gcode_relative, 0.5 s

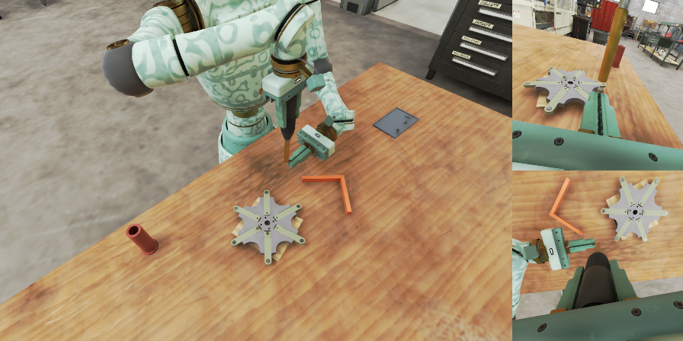R 463 -182 294, 3 0 -100, 10 -100 0, 35. L 461 -160 109, -1 -98 -18, -100 1 0, 3. Base. Camera 806 -522 712, -51 34 -79, 63 77 -7

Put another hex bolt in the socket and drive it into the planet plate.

T1 G91 G1 X0.0 Y0.0 Z0.0 A0.0 B0.0 C0.0 S25.2
T2 G91 G1 X0.2 Y-7.7 Z0.5 A0.0 B0.0 C0.0 S0.0
